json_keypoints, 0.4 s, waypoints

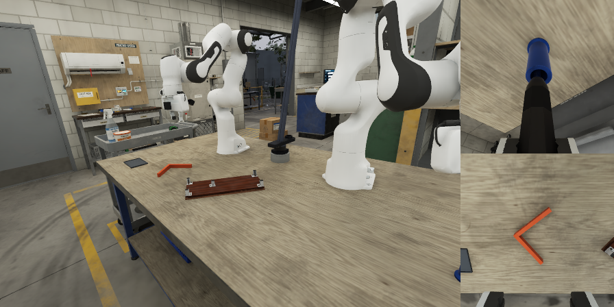R 400 -329 1028, 0 0 -100, 0 100 0, 55. L 356 715 962, 19 20 -96, -74 68 0, 28. Camera 923 667 1168, -62 -72 -30, -74 67 -7
{"right": {"points": [399.9, -328.8, 1147.8, 399.7, -366.7, 1028.0, 399.7, -292.0, 1027.6]}, "left": {"points": [333.9, 691.2, 1077.3, 338.4, 731.5, 961.9, 374.0, 698.9, 961.9]}}

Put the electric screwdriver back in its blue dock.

{"right": {"points": [399.5, -329.0, 1147.8, 399.4, -366.9, 1028.0, 399.4, -292.2, 1027.6]}, "left": {"points": [332.8, 690.9, 1058.3, 347.8, 721.9, 942.9, 362.5, 708.3, 942.9]}}
